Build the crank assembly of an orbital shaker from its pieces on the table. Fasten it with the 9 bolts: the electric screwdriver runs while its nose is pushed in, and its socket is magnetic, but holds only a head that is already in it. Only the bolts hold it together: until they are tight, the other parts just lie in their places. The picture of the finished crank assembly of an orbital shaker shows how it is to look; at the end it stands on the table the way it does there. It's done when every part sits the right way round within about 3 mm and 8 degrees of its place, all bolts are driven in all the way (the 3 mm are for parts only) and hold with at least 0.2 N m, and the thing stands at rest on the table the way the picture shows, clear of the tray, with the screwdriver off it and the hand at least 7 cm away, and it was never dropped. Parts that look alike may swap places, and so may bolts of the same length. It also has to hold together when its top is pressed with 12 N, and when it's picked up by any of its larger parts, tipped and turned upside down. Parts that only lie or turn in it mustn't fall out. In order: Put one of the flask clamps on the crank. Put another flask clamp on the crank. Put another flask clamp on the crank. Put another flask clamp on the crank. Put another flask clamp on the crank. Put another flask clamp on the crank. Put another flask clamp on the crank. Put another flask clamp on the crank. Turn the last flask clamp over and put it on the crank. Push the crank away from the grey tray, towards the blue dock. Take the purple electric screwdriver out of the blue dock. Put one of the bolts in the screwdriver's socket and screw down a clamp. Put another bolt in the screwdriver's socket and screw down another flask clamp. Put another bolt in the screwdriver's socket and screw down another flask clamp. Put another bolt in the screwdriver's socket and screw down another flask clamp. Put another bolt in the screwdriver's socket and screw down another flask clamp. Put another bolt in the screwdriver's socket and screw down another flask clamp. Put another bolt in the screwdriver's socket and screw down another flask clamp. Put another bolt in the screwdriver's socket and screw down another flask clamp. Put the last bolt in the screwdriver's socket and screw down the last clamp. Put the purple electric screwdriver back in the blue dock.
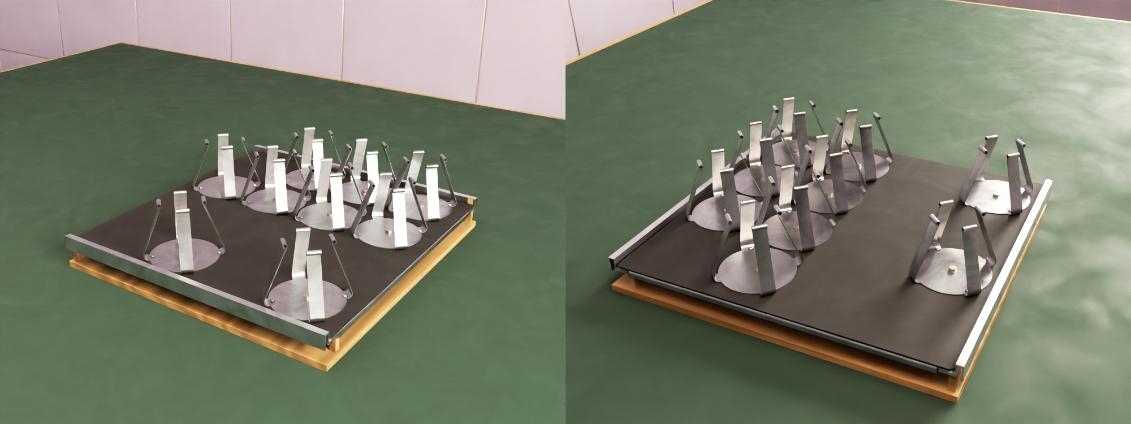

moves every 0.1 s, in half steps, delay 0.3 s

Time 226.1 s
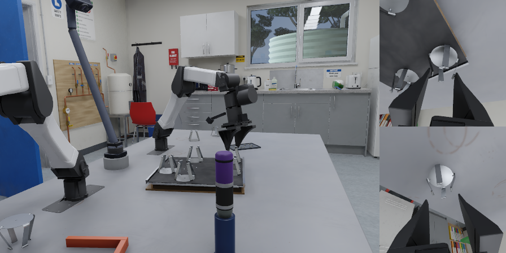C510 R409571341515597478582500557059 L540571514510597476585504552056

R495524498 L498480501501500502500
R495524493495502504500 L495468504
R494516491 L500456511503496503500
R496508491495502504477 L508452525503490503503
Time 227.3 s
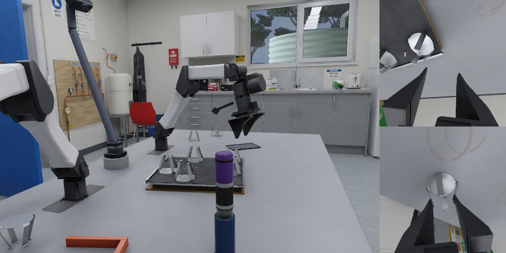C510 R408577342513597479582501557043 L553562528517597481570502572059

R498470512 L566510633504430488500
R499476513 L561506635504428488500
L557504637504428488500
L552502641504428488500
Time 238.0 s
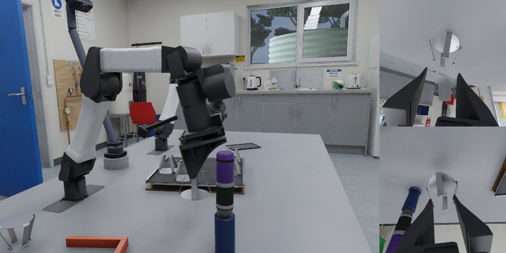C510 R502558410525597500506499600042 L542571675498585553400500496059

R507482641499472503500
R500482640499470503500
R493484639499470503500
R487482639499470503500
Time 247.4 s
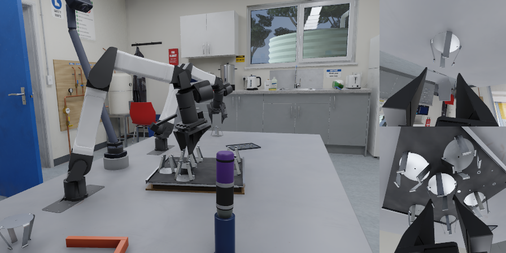C510 R497566489519597516444498583042 L542570675498585553400500496059

R509516496
R508512499
hold
hold
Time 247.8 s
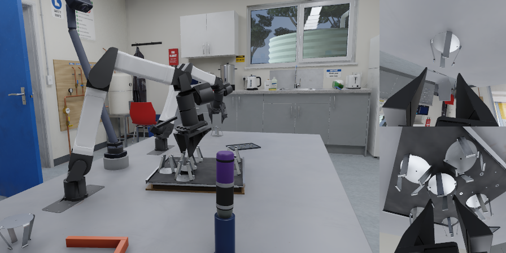C510 R497569487519597515445498583042 L542570675498585553400500496059

hold
hold
hold
hold
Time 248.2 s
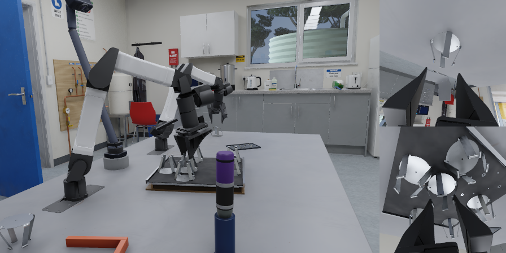C510 R497570487519597515445498583042 L542570675498585553400500496059

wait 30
R505502502
R506504504
R508506503
hold
hold
hold
hold
hold
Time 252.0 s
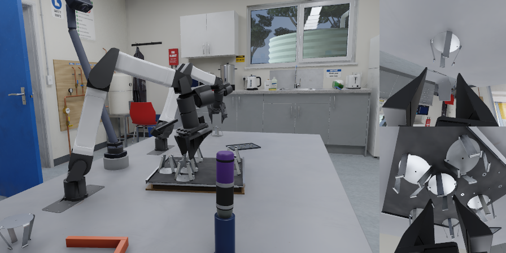C510 R498571488519597515444498583042 L542570675498585553400500496059

hold
hold
hold
hold
hold
hold
hold
hold
hold
hold
R504500500
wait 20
R503500501
hold
R503504501
R503508501
R503510501
R504508500
hold
hold
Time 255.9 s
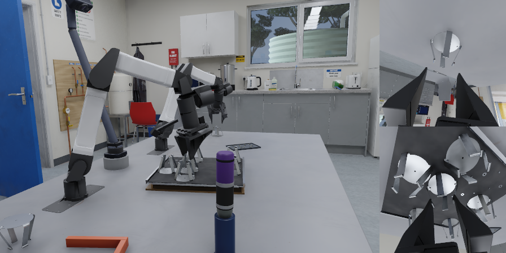C510 R498571488519597516444498583042 L542570675498585553400500496059

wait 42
R504502499499500498514
L501502504
L503510503
R502500499 L503520503
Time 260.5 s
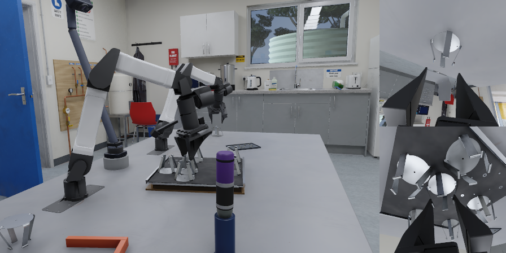C510 R498571488519597516444498583042 L542570675498585553400500496059

R502496499 L504528505499498498500
R500486500 L505532507
R498474501500500500500 L507534506499500498500
R496464489501504502500 L508530503
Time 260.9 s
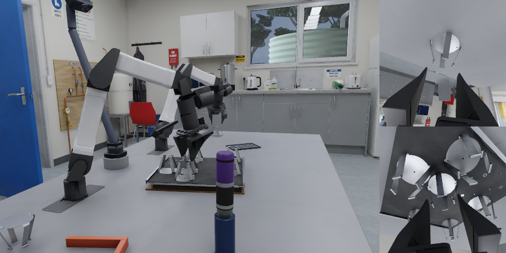C510 R498572488520597516444498583056 L542572674498585553400500496059

R492456469499510503500 L508524503501500497477
R488458438499520503500
R484462407497532503500
R477466384500542504500 L505506502499500498500
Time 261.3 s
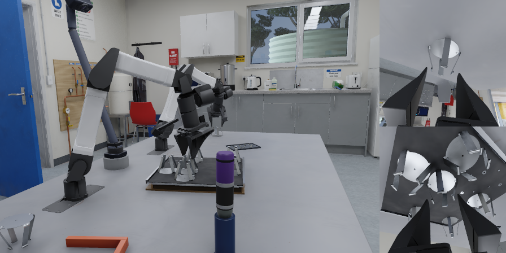C510 R499569488521596516444498583056 L541576675497585552400499496059

R467470369500546504500 L505504502
R456476363500550504500 L504496500499500498492
R445482363499552503500 L504480499
R434486367499552503500 L501466497
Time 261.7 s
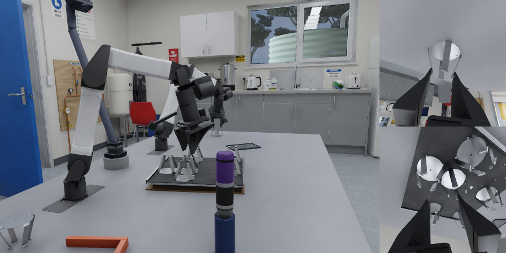C510 R498563477523596513455498589056 L542577675497585552400499496042

R424488371499552503500 L499454496
R419488379499552503500 L495452493
R420486392499552503500 L493460492
R423488410499548503500 L490472491
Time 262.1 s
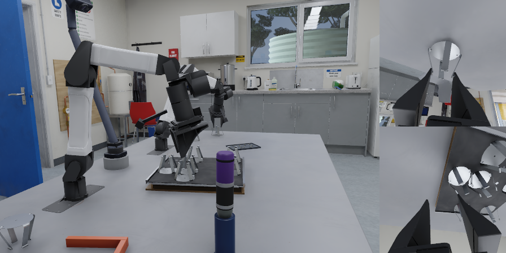C510 R492560456526596507480498598056 L543575675498585553400500496042

R429490425499542503500
R431494441499538503500 L493492494
R433500451500534504500
R438502463500530504500
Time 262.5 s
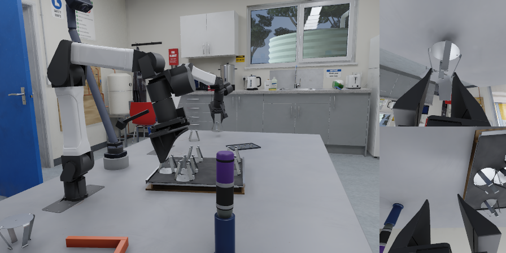C510 R481557437527596499507499600056 L543569675499585553400501496042

R444502468500526504500
R454500477499522503500
R465500484499516503500
R477500490
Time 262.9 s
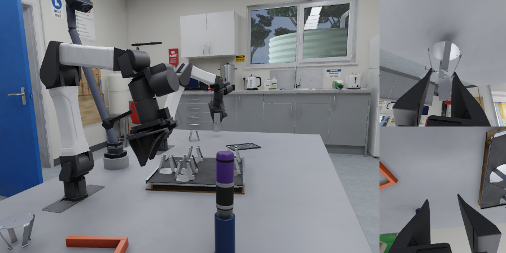C510 R471557429526596494525499597056 L542569675498585552400500496042

R487500494501506502500
R492500497
hold
hold
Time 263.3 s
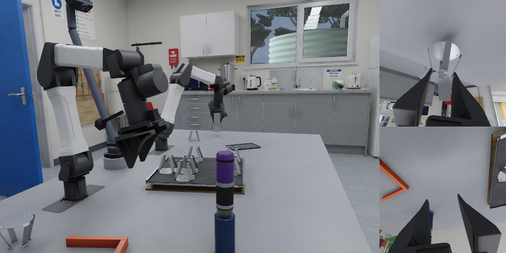C510 R466557426524597492534500594056 L542569675498585552400500496042

hold
hold
hold
hold
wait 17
